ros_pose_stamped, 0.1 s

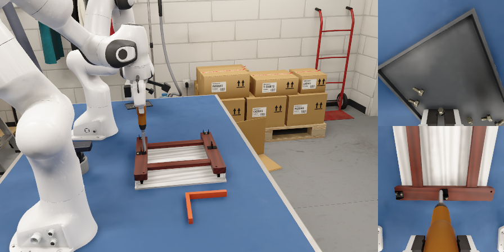R 268 -3 235, 1 0 -100, 0 -100 0, 35. L 211 746 17, 0 0 -100, -28 -96 0, 8. Camera 319 -1138 618, 9 92 -38, 99 -11 -3
right_pose: {position: {x: 0.2682, y: -0.0034, z: 0.2349}, orientation: {x: -1.000, y: -0.002, z: -0.007, w: 0.002}}
right_gripper: {position: 0.0352}
left_pose: {position: {x: 0.2114, y: 0.7460, z: 0.0167}, orientation: {x: -0.990, y: 0.142, z: 0.000, w: 0.000}}
left_gripper: {position: 0.0078}

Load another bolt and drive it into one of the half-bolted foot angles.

right_pose: {position: {x: 0.2682, y: -0.0034, z: 0.2357}, orientation: {x: -1.000, y: -0.002, z: -0.007, w: 0.002}}
right_gripper: {position: 0.0000}
left_pose: {position: {x: 0.2065, y: 0.7467, z: 0.0167}, orientation: {x: -0.990, y: 0.142, z: 0.000, w: 0.000}}
left_gripper: {position: 0.0089}
